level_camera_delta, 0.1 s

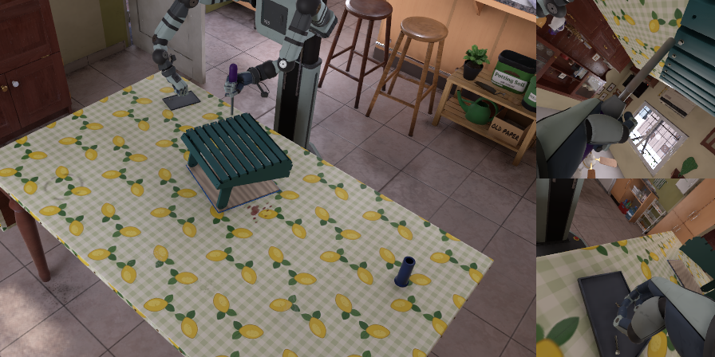R -300 1424 2031, -4 99 11, 85 9 -52, 0, tips 15 34 90, 16 44 91, 5 38 53, -8 37 47. L -69 1132 1641, -36 9 -93, 93 -7 -36, 0, tips 30 -53 87, 17 -30 59, 5 -29 58, -7 -27 54. Base. Camera 1449, 5 69 73, 100 -7 0

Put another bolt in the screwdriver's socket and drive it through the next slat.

R495501500498486498500t503514492i504485489m500500500r500500500 L500500500500500500500t499499499i501492489m500491493r500491490 B500500500
